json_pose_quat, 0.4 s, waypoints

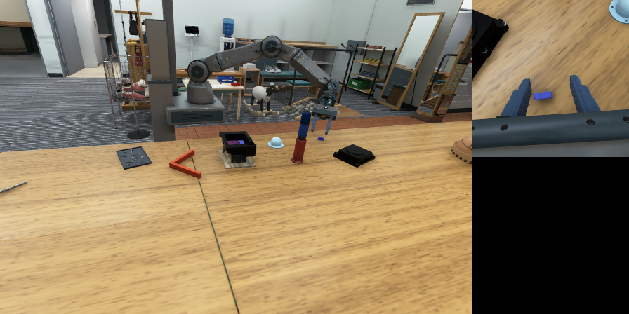R 546 -435 51, -44 -51 -74, -76 65 1, 53. Base. Camera -177 -1334 458, 29 83 -47, 95 -30 6
{"arm": {"position": [0.546, -0.435, 0.051], "rotation": [0.329, 0.389, -0.848, 0.147], "gripper": 0.053}, "base": [0.000, 0.000, 0.000]}

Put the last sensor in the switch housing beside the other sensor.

{"arm": {"position": [0.570, -0.429, 0.039], "rotation": [0.344, 0.417, -0.823, 0.172], "gripper": 0.050}}
